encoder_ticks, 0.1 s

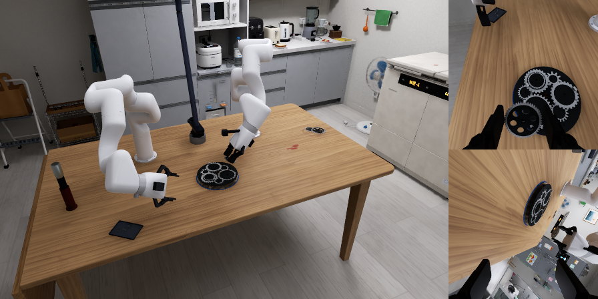R joints -23 35 10 99 44 85 109, 559 -272 129, -21 83 -51, -50 35 79, 89. L joints 33 6 -6 129 57 43 -112, 468 24 157, -2 -61 -79, -100 8 -4, 57. Camera 1560 -420 902, -80 30 -52, 37 93 -3
1787,2444,2162,3170,2554,3012,3288,89,2420,2118,1976,3515,2695,2535,778,57

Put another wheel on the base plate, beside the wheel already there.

1803,2426,2132,3164,2485,2964,3275,89,2461,2131,1987,3522,2557,2472,919,51
